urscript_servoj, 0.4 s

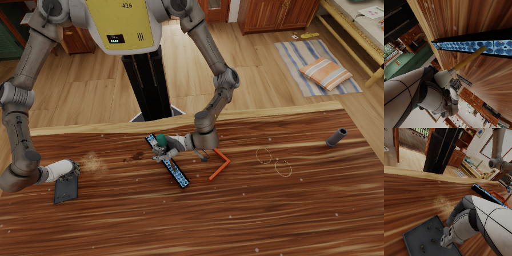R joints 39 43 -38 80 88 -99 -94, 573 -314 35, -2 -11 -99, -62 78 -7, 0, tips 18 40 122, 19 62 124, 7 47 80, -11 43 71. L joints 24 34 -21 101 106 -66 -172, 610 70 167, 56 -83 -1, 76 51 40, 0, tips 22 -63 116, 21 -40 74, 6 -39 73, -10 -36 67. Torso joints 764. Base. Camera 954 203 869, -56 4 -83, 11 99 -2
servoj([0.6777, 0.7517, -0.6577, 1.3957, 1.5441, -1.7364, -1.6463]) # right
rq_move(255) # right
set_thumb([0.018, 0.040, 0.122]) # right
set_index([0.019, 0.062, 0.124]) # right
set_middle([0.007, 0.047, 0.080]) # right
set_ring([-0.011, 0.043, 0.071]) # right
servoj([0.4102, 0.5861, -0.3696, 1.7562, 1.8556, -1.1528, -3.0007]) # left
rq_move(255) # left
set_thumb([0.022, -0.063, 0.116]) # left
set_index([0.021, -0.040, 0.074]) # left
set_middle([0.006, -0.039, 0.073]) # left
set_ring([-0.010, -0.036, 0.067]) # left
set_torso([0.764])
set_base([0.000, 0.000, 0.0000])

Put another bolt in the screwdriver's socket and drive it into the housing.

servoj([0.6780, 0.7509, -0.6582, 1.3942, 1.5433, -1.7358, -1.6472]) # right
set_index([0.019, 0.061, 0.124]) # right
set_middle([0.006, 0.047, 0.080]) # right
set_ring([-0.011, 0.044, 0.070]) # right
servoj([0.4032, 0.6002, -0.3882, 1.8084, 1.7996, -1.1293, -2.9832]) # left
set_thumb([0.024, -0.071, 0.111]) # left
set_index([0.021, -0.047, 0.060]) # left
set_middle([0.006, -0.050, 0.064]) # left
set_ring([-0.011, -0.044, 0.058]) # left
set_base([0.000, 0.000, 0.0002])
